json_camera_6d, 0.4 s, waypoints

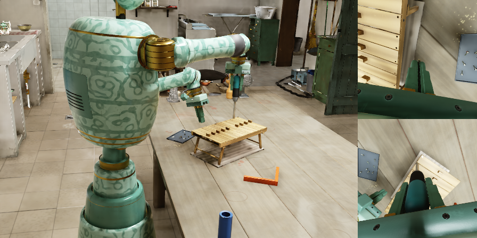R 271 -148 1845, -3 94 34, 100 4 -4, 31. L 107 5 1826, 25 96 15, -59 2 81, 2. Base. Camera 1507, 2 -94 -34
{"right": {"position": [0.271, -0.148, 1.845], "rotation": [0.049, -0.339, 0.940, 0.998, 0.042, -0.037], "gripper": 0.031}, "left": {"position": [0.107, 0.005, 1.826], "rotation": [-0.769, 0.287, -0.571, -0.590, 0.025, 0.807], "gripper": 0.002}, "base": [0.000, 0.000, 0.000]}

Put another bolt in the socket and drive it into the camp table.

{"right": {"position": [0.271, -0.144, 1.847], "rotation": [0.049, -0.334, 0.941, 0.998, 0.043, -0.037], "gripper": 0.000}, "left": {"position": [0.156, -0.004, 1.797], "rotation": [-0.211, 0.135, -0.968, -0.900, 0.360, 0.247], "gripper": 0.003}, "base": [0.000, 0.000, 0.000]}
